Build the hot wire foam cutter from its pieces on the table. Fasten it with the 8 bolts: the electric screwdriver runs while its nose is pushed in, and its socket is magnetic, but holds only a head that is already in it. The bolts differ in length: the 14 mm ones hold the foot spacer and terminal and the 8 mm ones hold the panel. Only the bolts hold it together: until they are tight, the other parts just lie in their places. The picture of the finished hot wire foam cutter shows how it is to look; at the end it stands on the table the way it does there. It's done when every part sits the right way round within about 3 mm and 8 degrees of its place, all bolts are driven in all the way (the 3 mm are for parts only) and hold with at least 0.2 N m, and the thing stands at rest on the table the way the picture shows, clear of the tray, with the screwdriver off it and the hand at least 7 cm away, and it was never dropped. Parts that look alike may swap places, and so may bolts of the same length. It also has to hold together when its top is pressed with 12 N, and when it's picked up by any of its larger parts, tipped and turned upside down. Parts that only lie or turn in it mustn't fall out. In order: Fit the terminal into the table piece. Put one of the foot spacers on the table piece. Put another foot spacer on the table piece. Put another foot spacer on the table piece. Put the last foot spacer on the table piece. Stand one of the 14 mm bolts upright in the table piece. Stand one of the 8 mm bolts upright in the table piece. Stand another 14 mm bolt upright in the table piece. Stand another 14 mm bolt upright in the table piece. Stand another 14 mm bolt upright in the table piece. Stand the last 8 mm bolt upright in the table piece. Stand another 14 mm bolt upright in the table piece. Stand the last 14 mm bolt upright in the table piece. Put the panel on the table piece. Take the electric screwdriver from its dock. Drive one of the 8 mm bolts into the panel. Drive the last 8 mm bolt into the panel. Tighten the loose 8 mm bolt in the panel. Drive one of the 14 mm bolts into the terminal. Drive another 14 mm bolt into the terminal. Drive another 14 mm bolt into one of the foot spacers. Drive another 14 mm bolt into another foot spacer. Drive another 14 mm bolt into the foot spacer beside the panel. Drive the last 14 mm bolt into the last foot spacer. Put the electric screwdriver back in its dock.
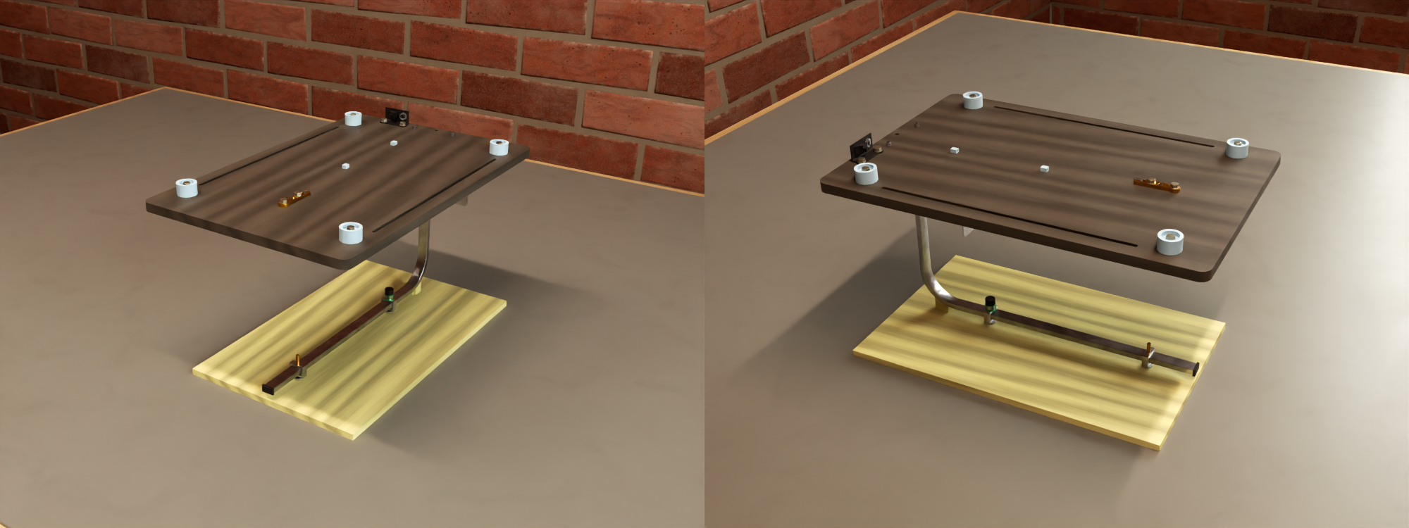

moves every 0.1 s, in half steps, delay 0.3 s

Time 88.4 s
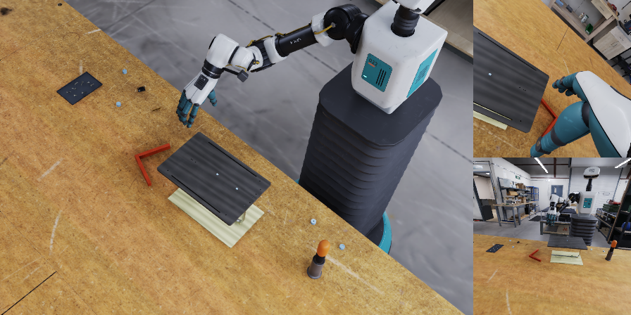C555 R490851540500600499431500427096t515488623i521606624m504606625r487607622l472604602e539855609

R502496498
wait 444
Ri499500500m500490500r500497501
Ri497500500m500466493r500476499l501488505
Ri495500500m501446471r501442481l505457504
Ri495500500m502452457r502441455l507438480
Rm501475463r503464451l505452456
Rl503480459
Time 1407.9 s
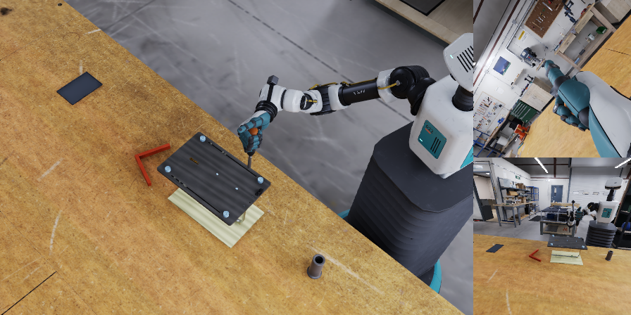C555 R535826487529496404404498471000t564596579i522532567m505530566r488531568l472539572e595881579

R519510486
R511510493
R508508497
hold
hold
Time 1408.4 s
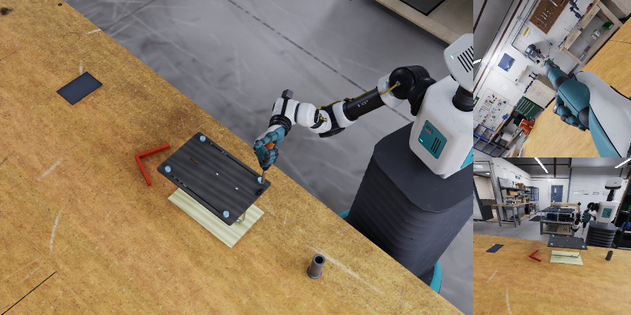C555 R545829478531494405405497469000t564596579i522532566m505530566r488531568l472539571e601890566

hold
hold
hold
hold
hold
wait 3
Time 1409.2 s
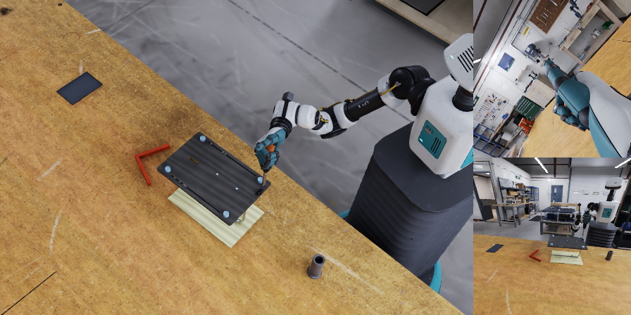C555 R545831478531494405405497469000t564596579i522532566m505530566r488531568l472539571e602890566

hold
hold
hold
hold
hold
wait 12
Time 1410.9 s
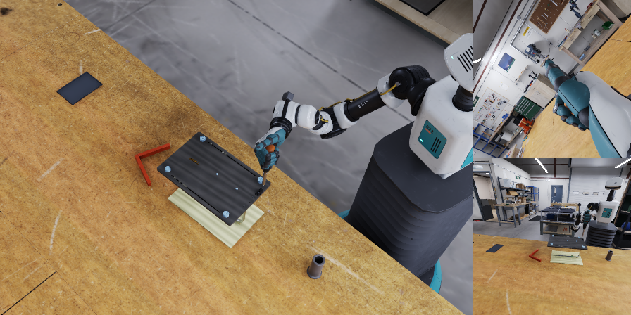C555 R545831478531494405405497469000t564596579i522532566m505530566r488531568l472539571e602890566

hold
hold
hold
hold
hold
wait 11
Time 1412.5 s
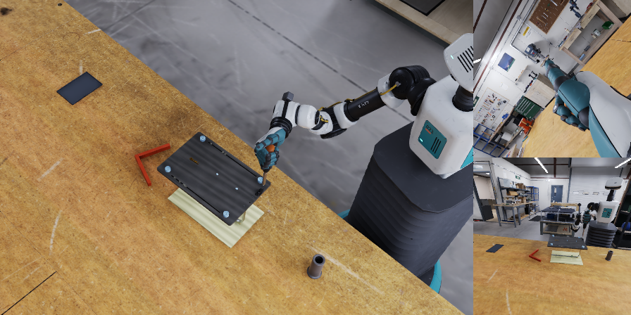C555 R545831478531494405405497469000t564596579i522532566m505530566r488531568l472539571e602890566

hold
hold
hold
hold
hold
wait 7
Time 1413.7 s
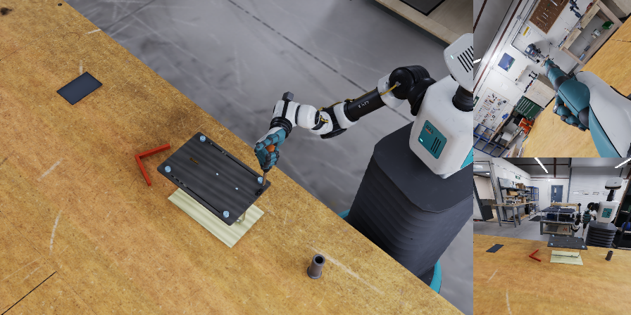C555 R545831478531494405405497469000t564596579i522532566m505530566r488531568l472539571e602890566

hold
hold
hold
hold
hold
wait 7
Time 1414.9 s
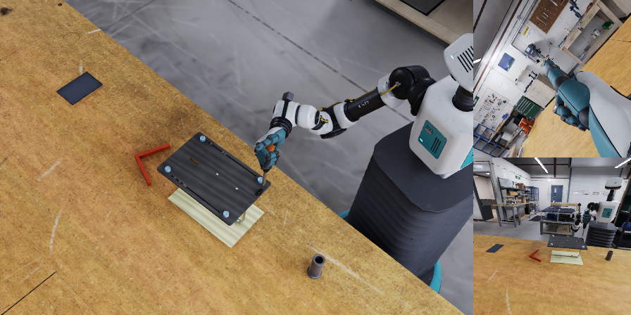C555 R545831478531494405405497469000t564596579i522532566m505530566r488531568l472539571e602890566

hold
hold
hold
hold
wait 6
R502496498
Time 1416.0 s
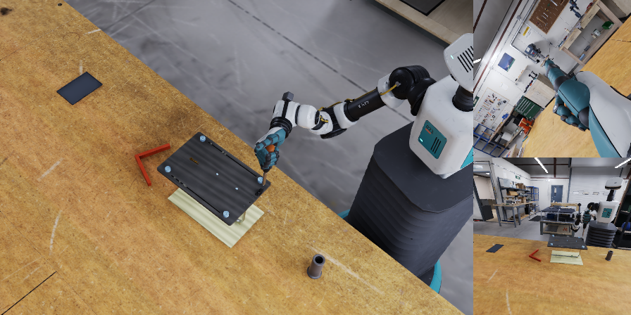C555 R545831478531494405405497469000t564596579i522532566m505530566r488531568l472539571e602890566

R497498494
R491500491
R493506493500500500500
R500512496
R504514500
R504510502
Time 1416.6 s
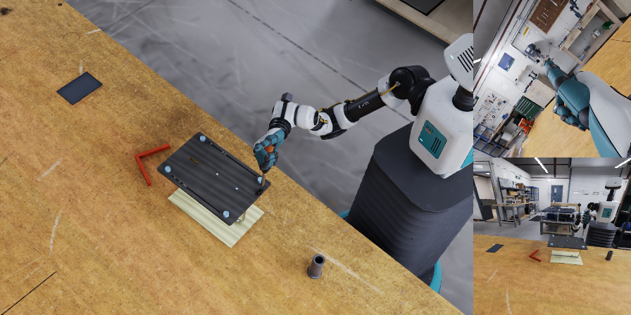C555 R544831477531494405405497469000t564596579i522532566m505530566r488531568l472539571e602890565

R504504500
R504502500
hold
hold
hold
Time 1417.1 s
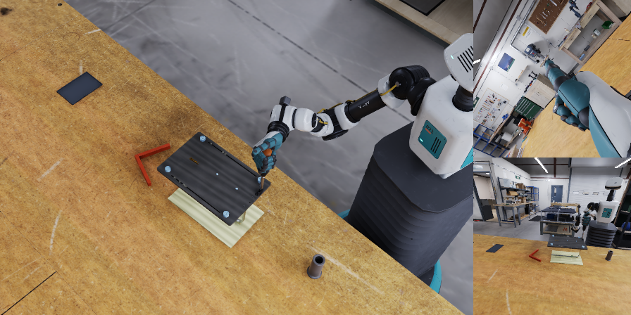C555 R544835477531494405405497469000t564596579i522532566m505530566r488531568l472539571e604892566

hold
hold
R502496498
hold
hold
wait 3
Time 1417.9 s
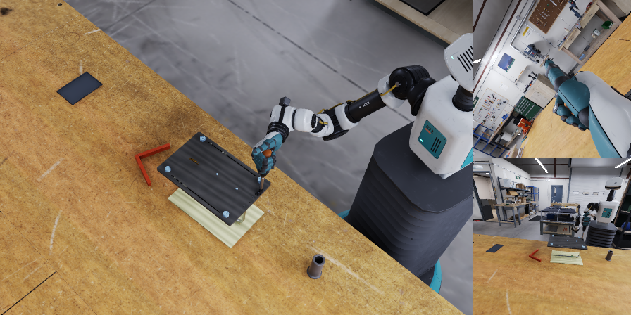C555 R544835477531494405405497469000t564596579i522532566m505530566r488531568l472539571e604892566

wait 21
R502496500
R502498500
hold
R504498500
hold
R504496500
hold
hold
hold
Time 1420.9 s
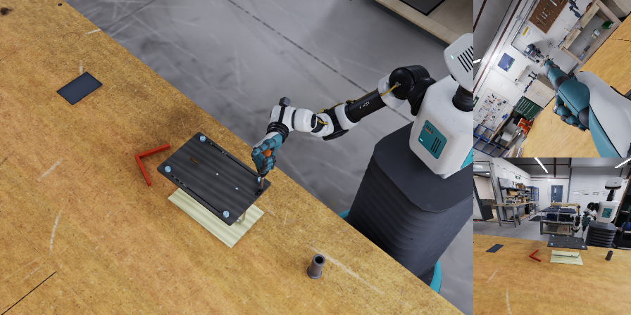C555 R543835477531494405405497469000t564596579i522532566m505530566r488531568l472539571e604892566

hold
hold
hold
hold
hold
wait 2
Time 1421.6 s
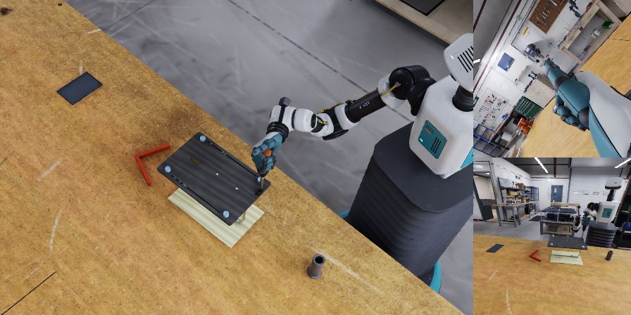C555 R543835477531494405405497469000t564596579i522532566m505530566r488531568l472539571e604892566

hold
hold
hold
hold
hold
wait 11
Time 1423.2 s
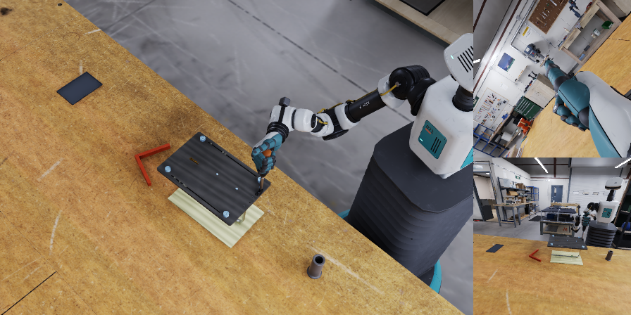C555 R543835477531494405405497469000t564596579i522532566m505530566r488531568l472539571e604892566

hold
hold
hold
hold
hold
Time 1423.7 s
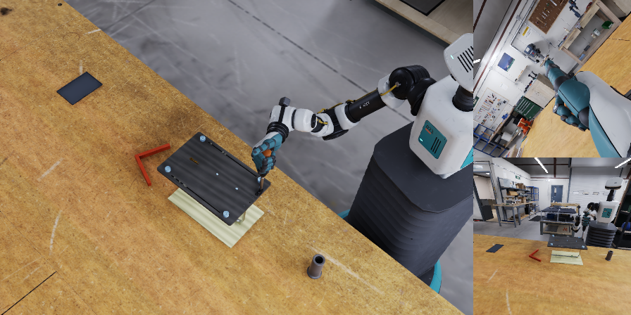C555 R543835477531494405405497469000t564596579i522532566m505530566r488531568l472539571e604892566

R504496498
R504496496
hold
R504496498
R504498502
hold
R502498502
R502498500
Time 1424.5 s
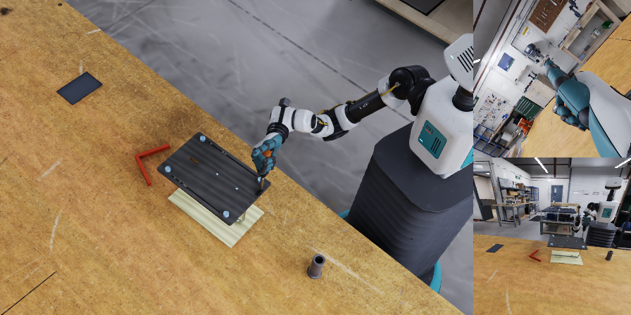C555 R543836477531494405405497469000t564596579i522532566m505530566r488531568l472539571e604892565

R502498498
R502498496
R504498496
hold
R506498499
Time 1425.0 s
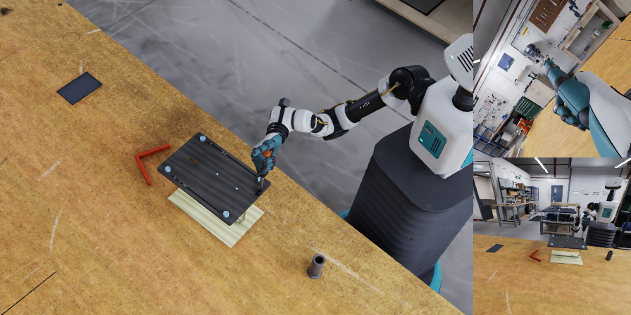C555 R543836477531494405405497469000t564596579i522532566m505530566r488531568l472539571e604892566

R506498499
R504498502
hold
R502498502
R500496500
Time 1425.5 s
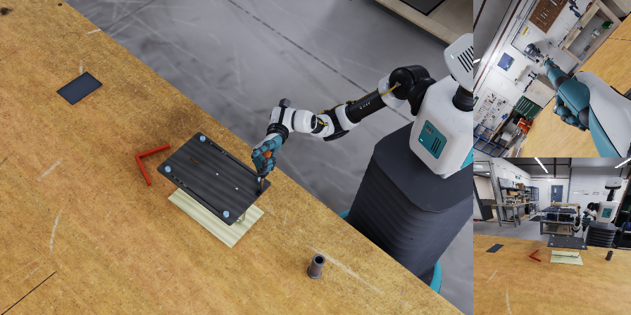C555 R544836477531494405405497469000t564596579i522532566m505530566r488531568l472539571e604892565

hold
R500496498
R502496498
hold
hold
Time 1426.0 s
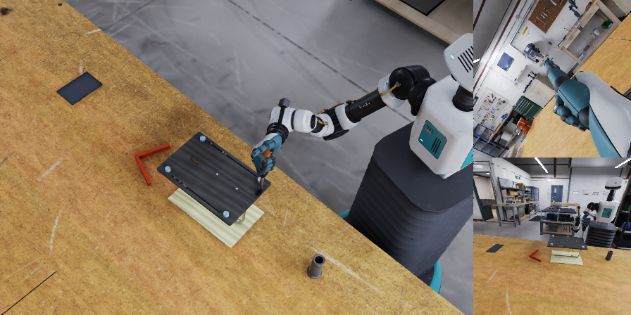C555 R543837477531494405405498469000t564596579i522532566m505530566r489531568l472539571e604892566

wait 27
R506500497
R506502497
R506504497
hold
hold
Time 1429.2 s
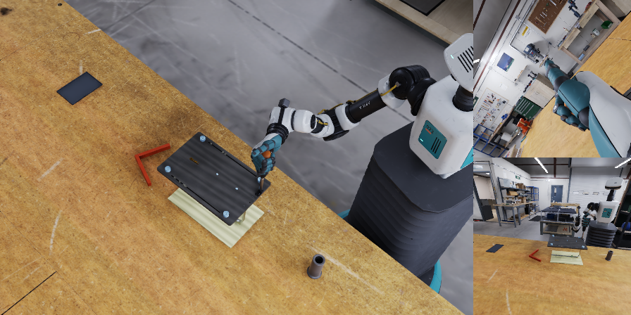C555 R543837477531494405405497469000t564596579i522532566m505530566r489531568l472539571e604892566

R502504498
hold
hold
R502502498
R502504498
hold
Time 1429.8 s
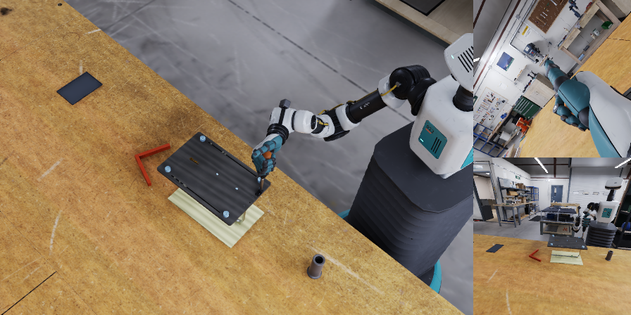C555 R544837476531495405405497469000t564596579i522532566m505530566r489531568l472539571e605892565

hold
hold
hold
hold
hold
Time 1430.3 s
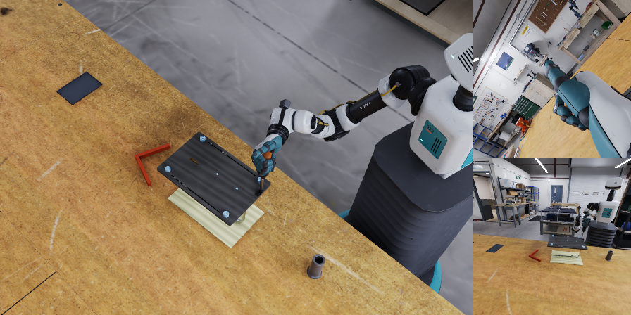C555 R544838476531495405405497469000t564596579i522532566m505530566r489531568l472539571e605892565

hold
hold
R502500498
R502496500498498498500
R504494502498496500500
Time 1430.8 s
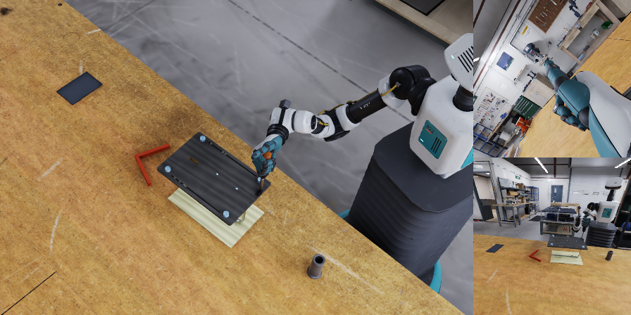C555 R544838476531495405405497469000t564596579i522532566m505530566r489531568l472539571e605892565

R504492502498496500500
hold
R504494500500498500500
R504494500500498500500
R504494500
